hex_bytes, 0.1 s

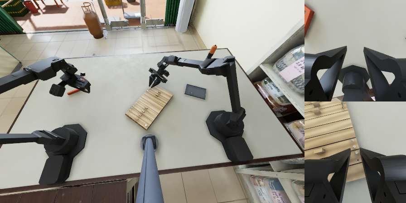R -8 610 483, -50 74 -44, -66 0 75, 18. L -385 502 360, 0 100 1, 92 1 -39, 34. Head -6 60. Camera 652, 0 87 50, 100 0 0

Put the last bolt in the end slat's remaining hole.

8327FA7BF7FC7F7816C478008008008008008007E5800800
